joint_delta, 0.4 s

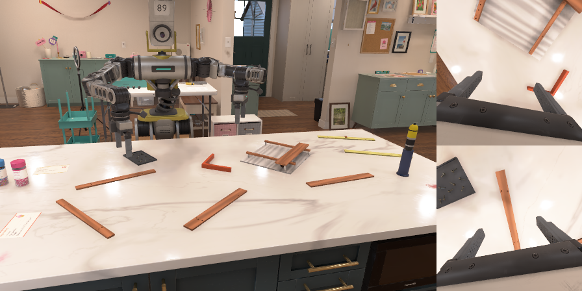R joints 80 21 -77 51 -103 92 -82, 593 -191 123, 0 0 -100, 93 36 0, 110. L joints 70 71 -65 111 -93 98 -81, 395 335 172, 0 0 -100, 87 -49 0, 110. Torso joints 379. Base. Camera 1789 -96 559, -92 21 -34, 22 98 2

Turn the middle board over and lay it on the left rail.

R497516501517501501510500 L503486499493495503501500
